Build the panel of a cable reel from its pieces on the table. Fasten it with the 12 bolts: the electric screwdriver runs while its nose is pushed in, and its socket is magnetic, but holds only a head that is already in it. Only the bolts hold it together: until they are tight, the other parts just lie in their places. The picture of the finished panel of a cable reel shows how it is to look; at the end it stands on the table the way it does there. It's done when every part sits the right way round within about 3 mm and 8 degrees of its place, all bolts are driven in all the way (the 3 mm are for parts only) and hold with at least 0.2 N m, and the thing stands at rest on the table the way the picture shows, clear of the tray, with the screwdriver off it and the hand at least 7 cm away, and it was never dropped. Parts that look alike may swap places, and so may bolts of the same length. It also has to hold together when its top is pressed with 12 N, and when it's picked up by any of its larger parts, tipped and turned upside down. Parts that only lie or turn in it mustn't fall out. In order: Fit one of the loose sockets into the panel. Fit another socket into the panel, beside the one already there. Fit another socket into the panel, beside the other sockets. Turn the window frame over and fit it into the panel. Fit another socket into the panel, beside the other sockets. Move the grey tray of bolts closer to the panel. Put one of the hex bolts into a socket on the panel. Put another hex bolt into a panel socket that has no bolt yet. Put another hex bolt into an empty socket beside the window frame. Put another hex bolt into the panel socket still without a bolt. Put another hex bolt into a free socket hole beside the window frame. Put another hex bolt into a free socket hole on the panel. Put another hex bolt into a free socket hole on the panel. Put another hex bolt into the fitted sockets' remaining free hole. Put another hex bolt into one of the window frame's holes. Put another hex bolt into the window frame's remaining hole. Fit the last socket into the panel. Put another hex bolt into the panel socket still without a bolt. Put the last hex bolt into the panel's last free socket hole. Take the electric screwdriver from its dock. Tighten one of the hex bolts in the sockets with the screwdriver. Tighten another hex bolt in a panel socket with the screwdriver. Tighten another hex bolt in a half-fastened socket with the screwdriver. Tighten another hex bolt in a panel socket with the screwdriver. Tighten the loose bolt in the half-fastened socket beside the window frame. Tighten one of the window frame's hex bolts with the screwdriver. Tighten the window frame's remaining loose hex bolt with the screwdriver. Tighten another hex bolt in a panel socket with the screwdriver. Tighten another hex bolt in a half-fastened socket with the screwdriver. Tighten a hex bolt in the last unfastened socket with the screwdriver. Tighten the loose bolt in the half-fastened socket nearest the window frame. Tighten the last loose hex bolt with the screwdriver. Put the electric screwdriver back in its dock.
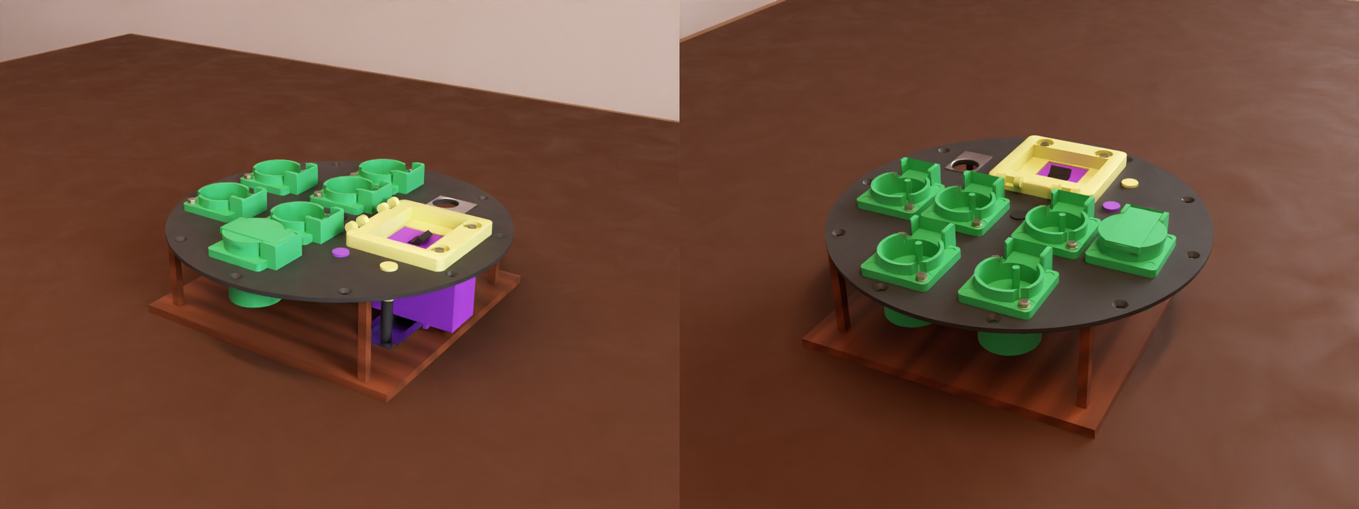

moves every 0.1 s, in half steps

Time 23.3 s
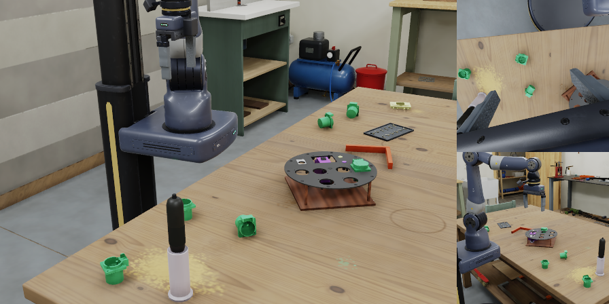C522 R466574564500600500539500592110e463504647

hold
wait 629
R500514497502504501500
R498530493503510503460
R497554487505516504460
R497572485506520505460
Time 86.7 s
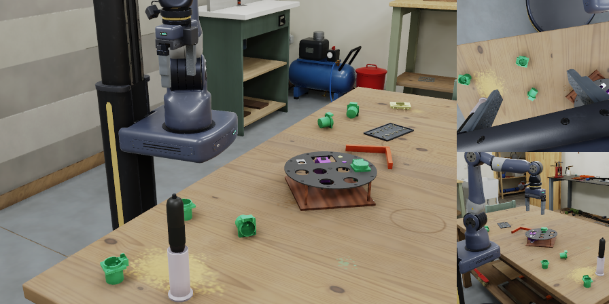C522 R466581563498600503546498589097e463504643

R499586483506522505465
R500590482506522505500
R500594482506522505500
R498594480505522507500
R497592482506522508500
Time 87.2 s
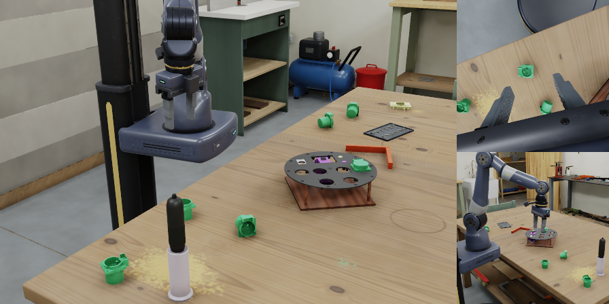C522 R466605557494599510563496577062e464508626

R500590482506522508500
R500590482505522507500
R499590483504522508500
R497586485504520508500
R499582486503518505500
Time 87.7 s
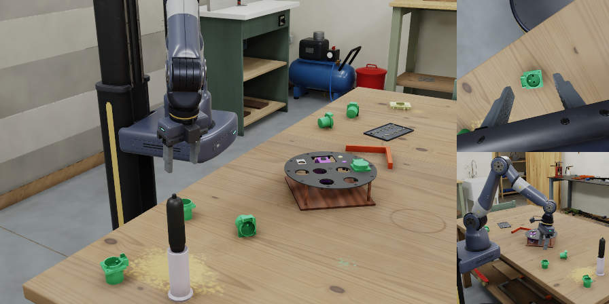C522 R465630552489598517578498562062e466518606

R499572489503516505500
R499560492500512506500
R500546494500508503500
R500530497500506503500
R500516497
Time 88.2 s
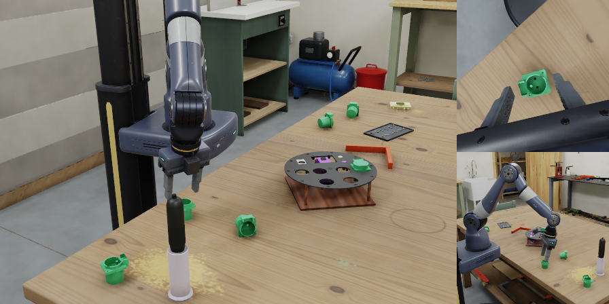C522 R465645550487597520584500554062e467526595

hold
R500500500
hold
hold
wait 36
R500502503
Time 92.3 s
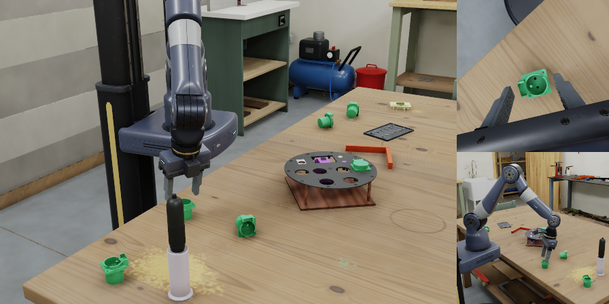C522 R465646550487597520584500554062e468527595

R499514502
R499524502
R499524502
R500518503
hold
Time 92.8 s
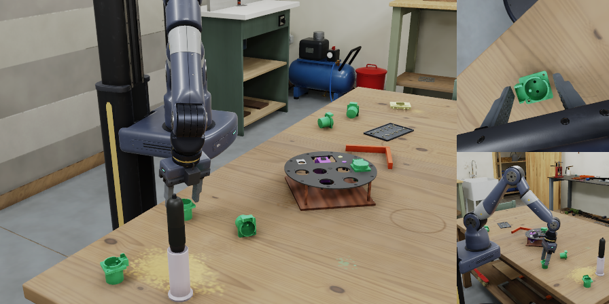C522 R465652550487597520584500554062e468529592

R502502501500500500460
R500500500500500500460
R500500500500500500460
R499498502500500500460
R500498503500500500490
R500498503500500500490
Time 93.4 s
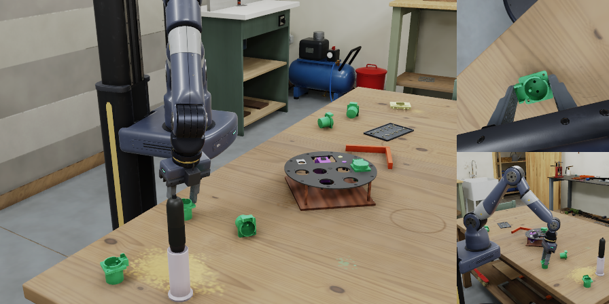C522 R465652550487597520584500554049e468530592

R500500500498500499490
hold
hold
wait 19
R502488501
R504468501500502500500
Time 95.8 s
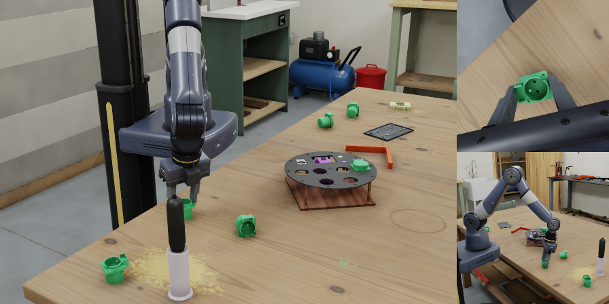C522 R465651550487597520584500554048e468529592

R516448506498510499500
R537436512497522497500
R561438520494534498500
R582454527494546495500
R595470530495554493500
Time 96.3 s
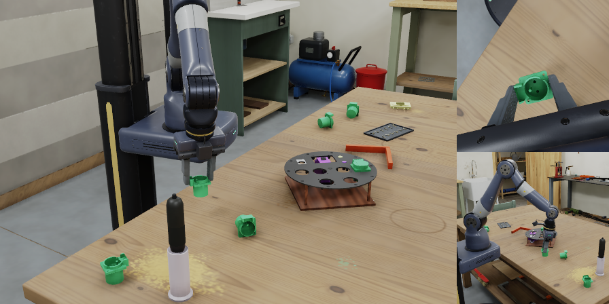C522 R478637554494598518595500531048e471520603

R599482531495558493500
R602490531496558492500
R601492532498558490500
R596492531501556490500
R599494531502558491500
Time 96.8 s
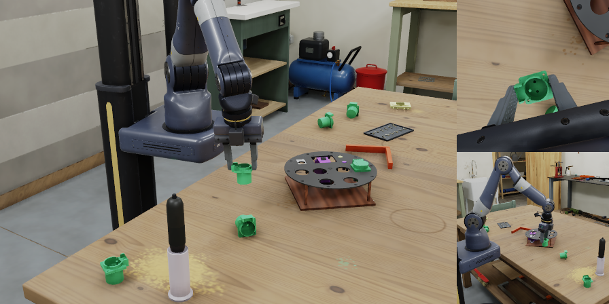C522 R505633562509599514597494478048e478517611

R601494530503558490500
R599492528505556488500
R598492530507556488500
R596492531509556489500
R598490533510558488500
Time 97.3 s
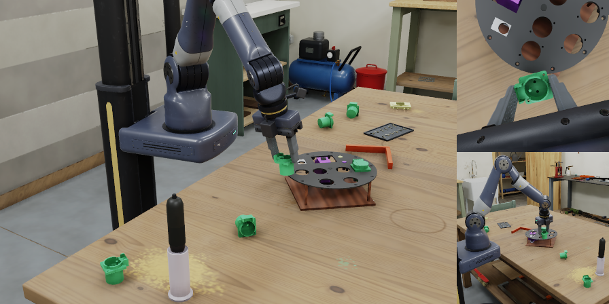C522 R532632570524596511571490430048e486516616

R599490531512556486500
R598492530513554488500
R596494529516552487500
R589496525516548487500
R574500521512540489500
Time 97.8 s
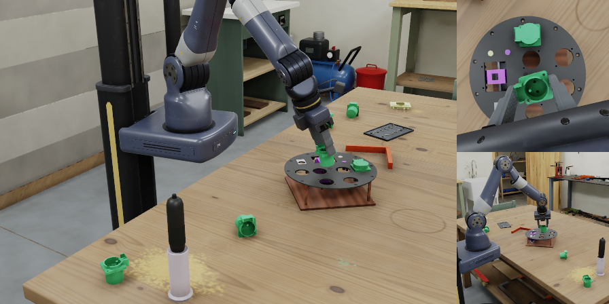C522 R558630578539592507528496404048e494517620

R554504517509530492500
R537510512508520494500
R519510505504512495500
hold
hold
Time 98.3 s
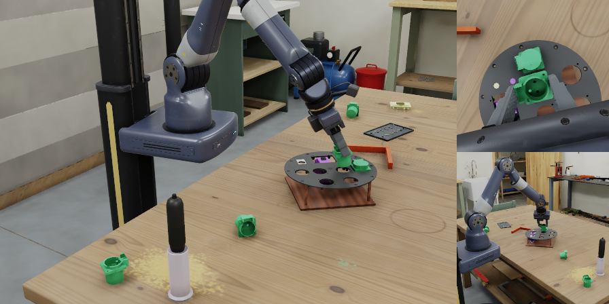C522 R567632581544590505511500401048e499519620

hold
hold
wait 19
R500502500
R500506500502500501500
R500510500
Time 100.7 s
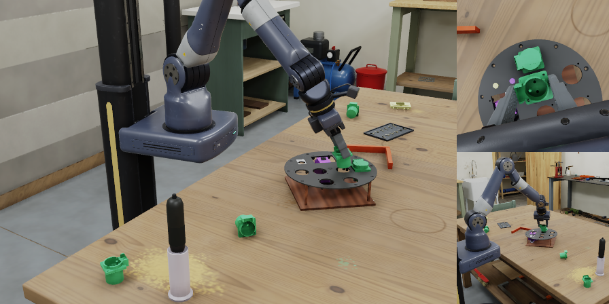C522 R567633581543590505511501401048e499519619

R500510500
R499508502
R499506502
R497506500
R496504499
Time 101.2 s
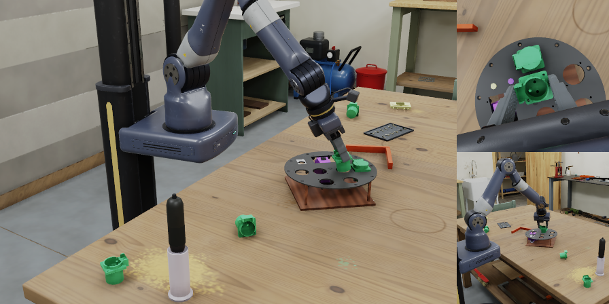C522 R567635581543590505511501401048e500520618

R496502499
R496502499500500503500
R497502500499500507500
R502502501498500512500
R502502501498500514500
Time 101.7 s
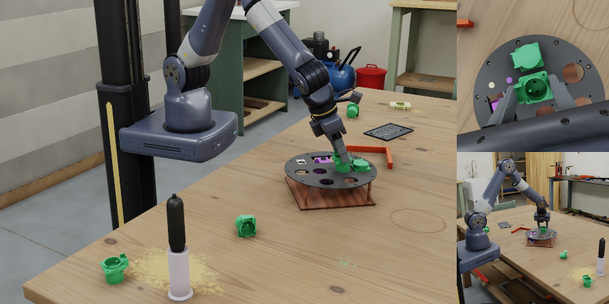C522 R567636581537593505511501401048e501521618

R502502501498500514500
R502504501497500513500
R502506501498500512500
R502506501498500512500
R502508501499500510500
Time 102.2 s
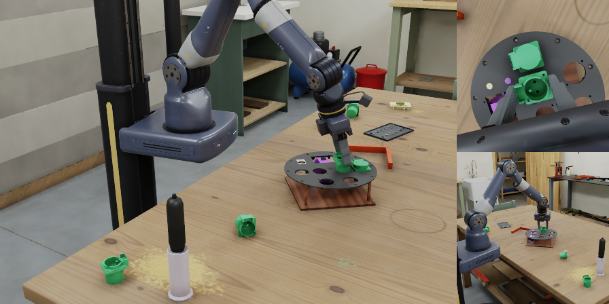C522 R568638581526597503511500401048e505523619

R500510500499500507500
R500510500
R500508500
R500508500
R498508499
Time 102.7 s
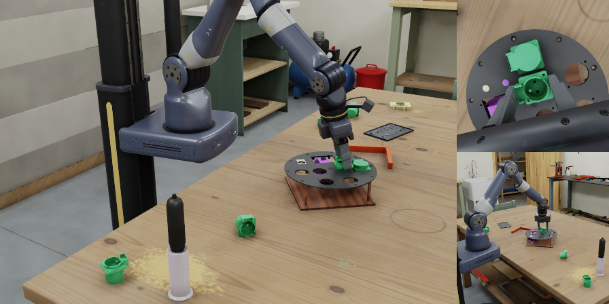C522 R568641581523597503511500401048e507525618

R497510500
R499508502
R500508500
R498506499
R497504500
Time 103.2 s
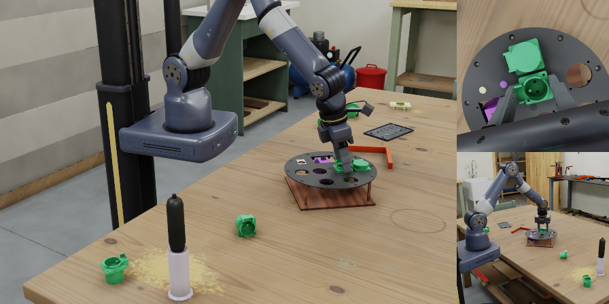C522 R568643581524597503511500401048e508526617

R497502500
hold
R500500500
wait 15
R499500502500500500514
R499500502500500500508
hold
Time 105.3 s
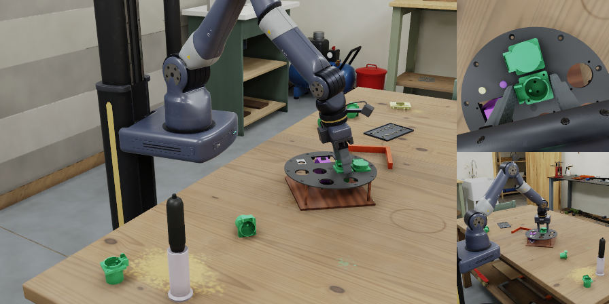C522 R568643581524597503511500401057e508526617

hold
R498498499
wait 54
R499498502
R499482504500496500500
R499464510499492502500
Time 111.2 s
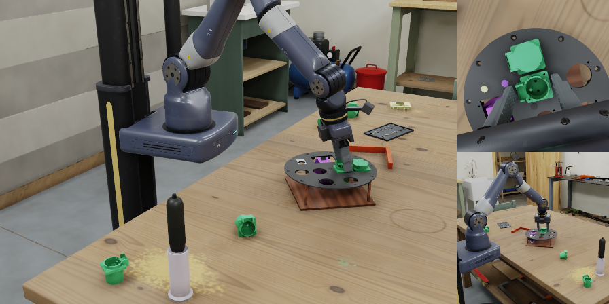C522 R568641581523597503513500401056e508525618

R503464537492474506500
R506476565487452510503
R507486582484440513500
R507492585486438514500
R506496586487436515496
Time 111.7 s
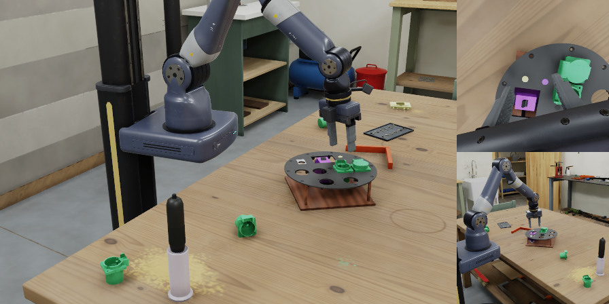C522 R570636600512599499558493419059e508520629

R509498586489436517500
R509500586491436516500
R508500587493434518500
R506500586496434517500
R506500586497436519500
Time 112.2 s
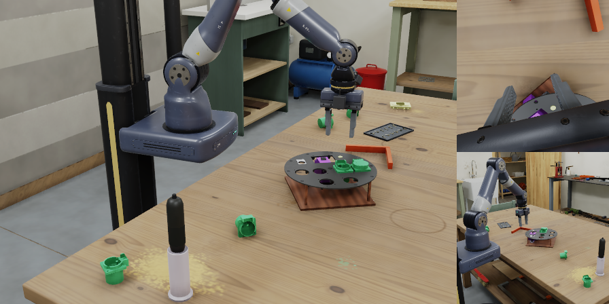C522 R573636623497600495595501468055e513520641

R506500586499436520500
R508498587502434520500
R508498587505434519500
R507498585505438519500
R506500583506438521500
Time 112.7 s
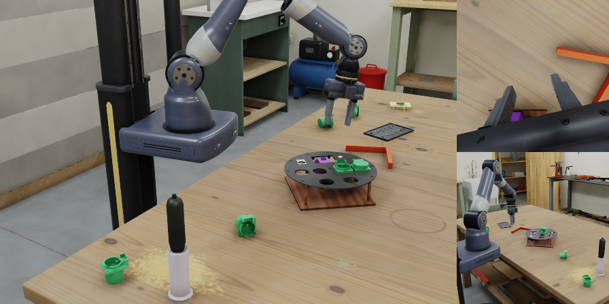C522 R575636647483598490594519529055e519524653

R507500582509438521500
R507500582510438522500
R507500585512438523500
R508500587515438523500
R506500586516438524500
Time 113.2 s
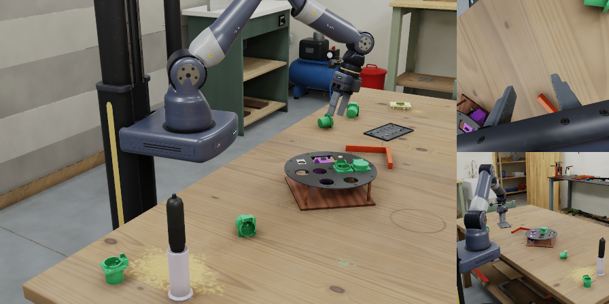C522 R578636671469594486555530578055e527531666

R506498583519440524500
R506500583519440524500
R504502582521442525500
R504504582523444525500
R506510583523444525500
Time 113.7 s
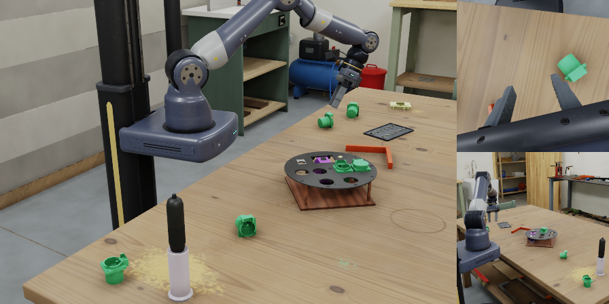C522 R580637694456588483498518598055e534543679

R506516580525446523500
R504526566522456521500
R503534549517468517500
R501534530511480509500
R500530513506490505500
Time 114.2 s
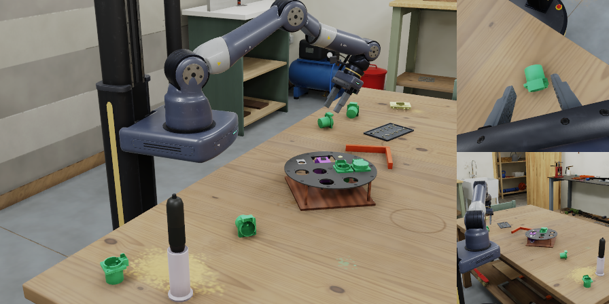C522 R581645708448583480465501594055e540560689

R499514502
R498506499
hold
hold
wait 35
R499510502
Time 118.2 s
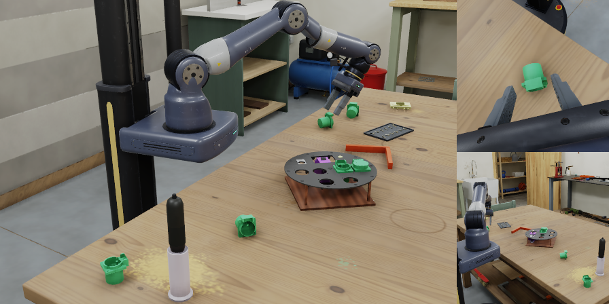C522 R581646708448583481465500594055e541562689

R499526502
R499534502
R498534499
R498528499
R497520497
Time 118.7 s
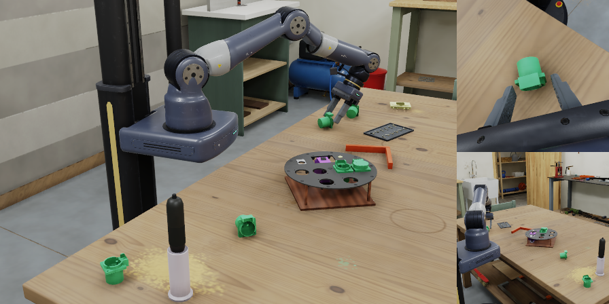C522 R581655708448583480465500594055e542568690

R498510499500500497500
R498502499500500497460
R497498500500500500460
R497498500500500500460
R498498499500500500460
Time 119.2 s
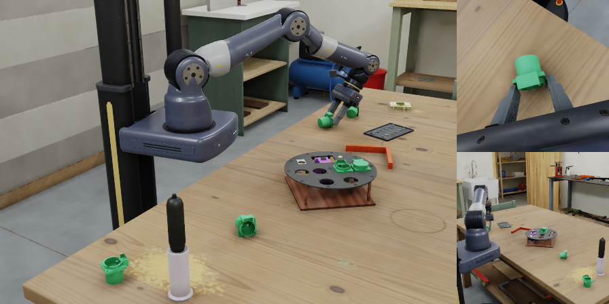C522 R581656708448583480465500594042e543568690

R498498499500500500490
R498498499500502500490
R497498500501500498490
hold
R498498499500500500500
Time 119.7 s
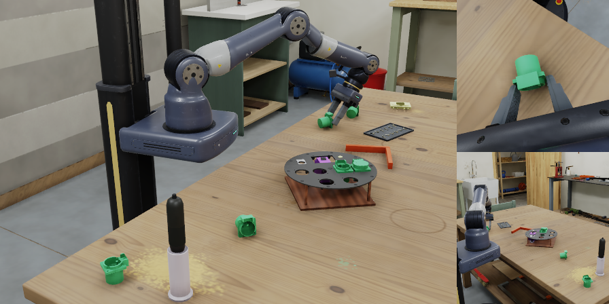C522 R581656708449584481465500594042e542568690

R498498499
hold
hold
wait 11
R497494497
R498478490497504497500
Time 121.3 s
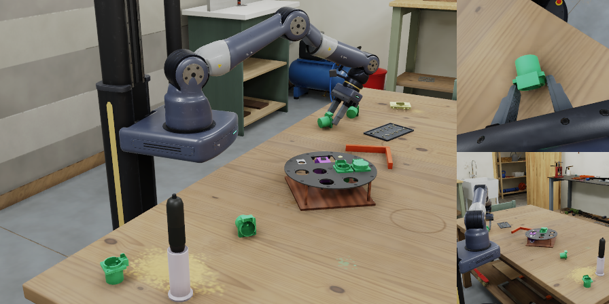C522 R581655708448583481465500594042e542568690

R500462479490510494500
R499454452477520484500
R498454428467528477500
R498454415462534471500
R498460409460538467500
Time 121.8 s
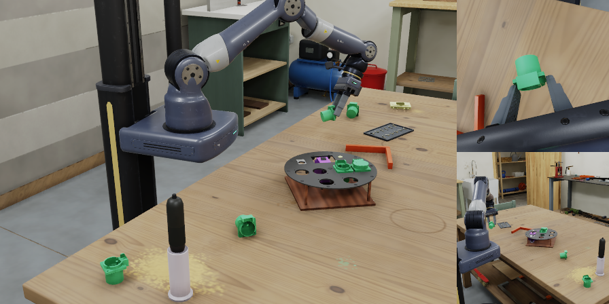C522 R581644692459586469492530595042e538552685

R498460407460540464500
R499462405461538462500
R499462405463538461500
R499462405464538459500
R499464408468538457500
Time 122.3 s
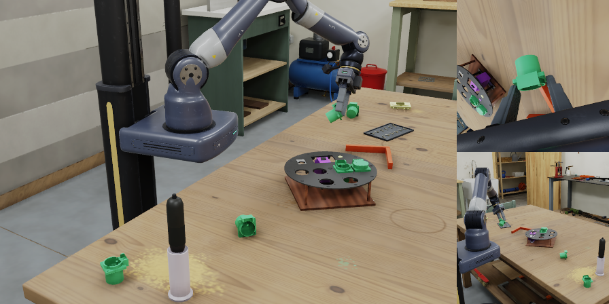C522 R581634666476584451540554574042e530536676

R499464408469538456500
R499464405469538453500
R499466405472536450500
R498466407474534450500
R499466408477534449500
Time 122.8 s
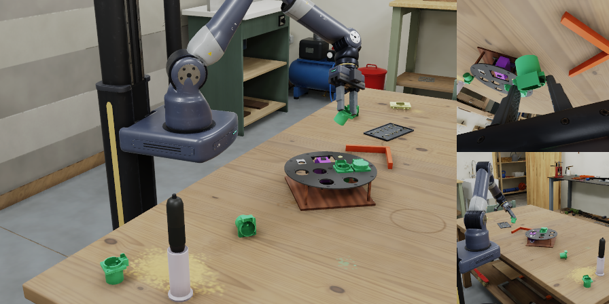C522 R581625640494576435583540539042e522526667

R499466411480532449500
R498466415481530451500
R498470428484524457500
R499476439487518463500
R499484455492514472500
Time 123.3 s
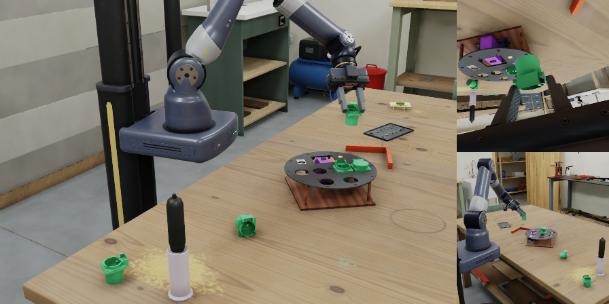C522 R581618620507566425599506514042e516521660

R498488472494510482500
R497492485
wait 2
R497500500
hold
B499494500
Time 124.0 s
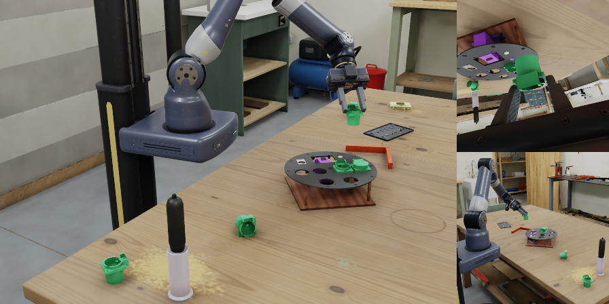C522 R581617618508564423599501510042e516521659

B496483500
B493469500
B491457500
B489448500
B488443500
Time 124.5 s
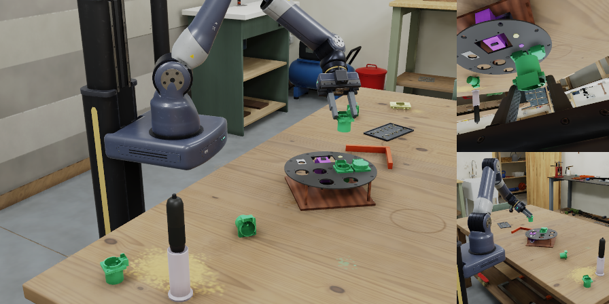C522 R570617603508564423599501510042e505521644

B487441500
B488444500
B490451500
B492461501
B494474500
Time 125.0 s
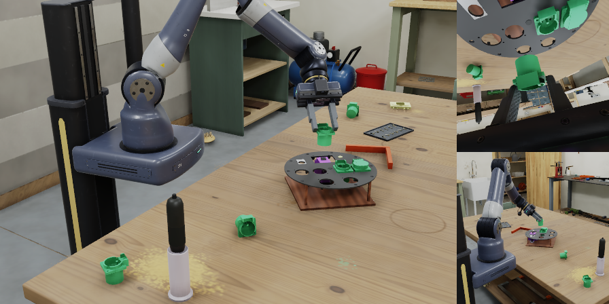C522 R554617579508564424599501511042e488521620

B497488500
hold
hold
hold
hold
hold
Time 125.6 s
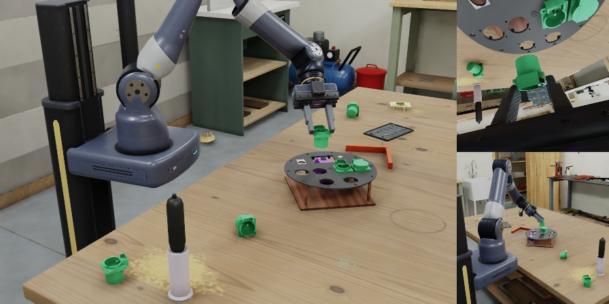C522 R552617577508564423599501511042e487521618

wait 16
R498502499498500499500
R497516500490500499500
R497534503481500497500
R496546505477500496500
R496548505476500498500
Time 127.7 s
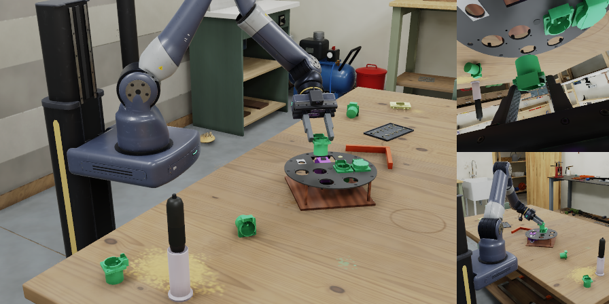C522 R552624578508554416599500510042e493526621

R497540503483500499500
R499528502491500498500
R497514500
hold
hold
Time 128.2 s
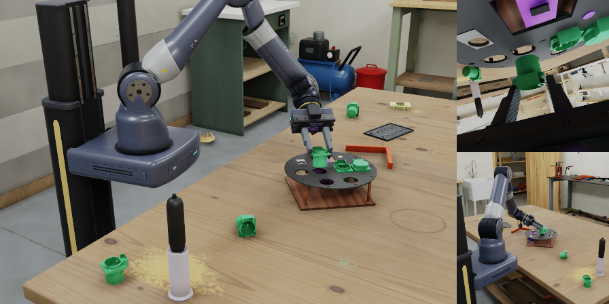C522 R552630578509547412599500510042e500533624

hold
hold
hold
hold
hold
hold
hold
R498500499
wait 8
R498500499
R500504497
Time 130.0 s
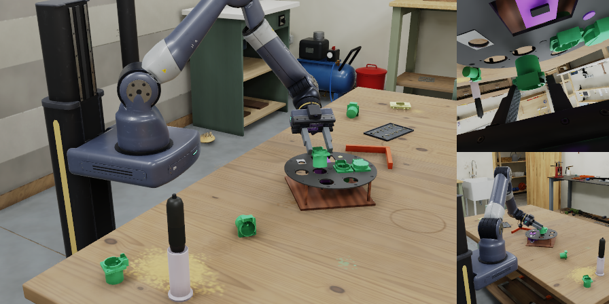C522 R552631578509547412599500510042e500533624

R500508497
R498510499
R498510499
R497508500
R497506500
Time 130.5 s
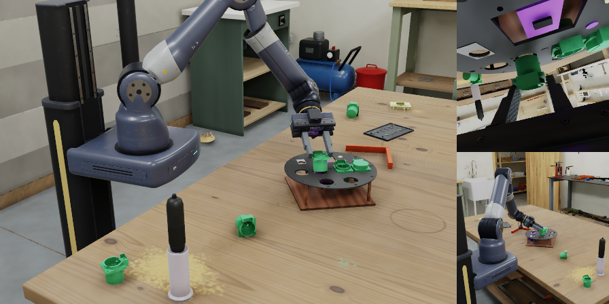C522 R552633578509547412599500510042e501534624

R497506500
R499504502502500501500
hold
R497500500506500500500
R497502497510500501500
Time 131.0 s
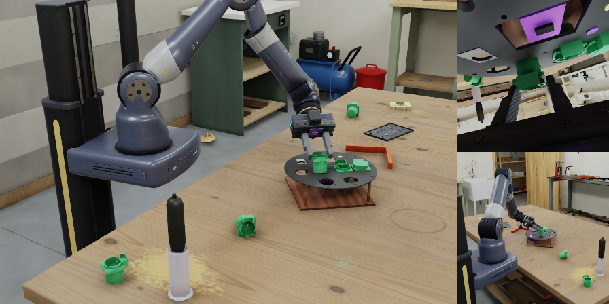C522 R552635578509550414599501510042e501535624

R498502496514500502500
R498502496514500502500
R500502494514500502500
R498504493513500500500
R498506493513500500500
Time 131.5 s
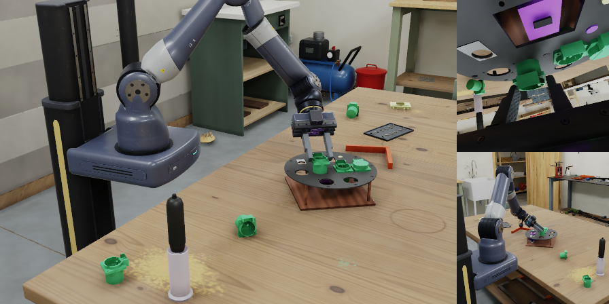C522 R552636577508561421599501511042e499531620

R498508496510500501500
R498508496507500501500
R498508496
R498508499
R498510499
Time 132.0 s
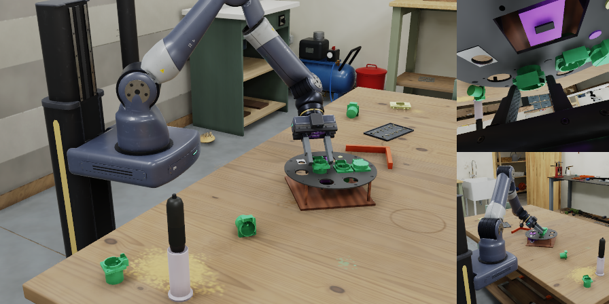C522 R552639577508564424599501511042e499531619

R498510499
R498510499
R498510499
R498508499
R498506499
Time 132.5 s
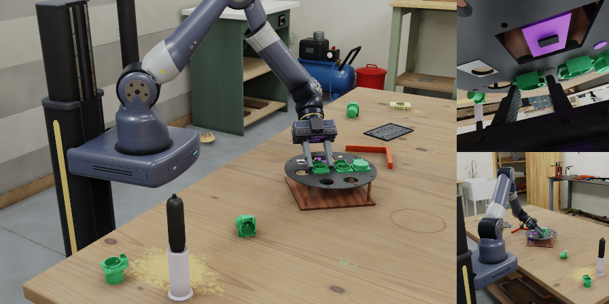C522 R552641577508564424599501510042e501533619

R498504499
R498504499
hold
hold
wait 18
R498500499502500501515
